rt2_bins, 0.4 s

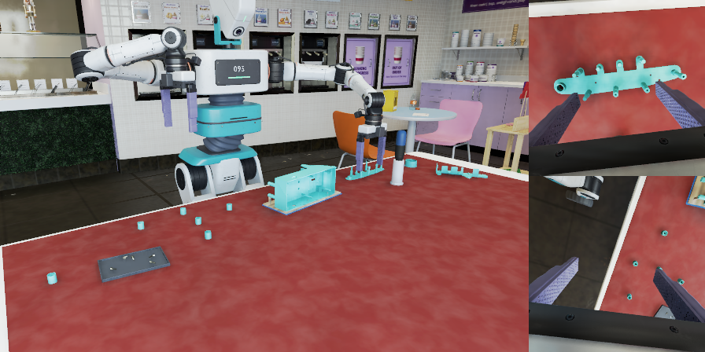R 331 -331 259, 0 0 -100, 98 18 0, 128. L 479 407 43, 0 0 -100, -9 100 0, 128. Base. Camera 1460 -788 462, -79 54 -30, 57 82 -1

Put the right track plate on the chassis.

0 128 128 128 128 128 128 0 127 127 111 128 127 127 0 128 128 128
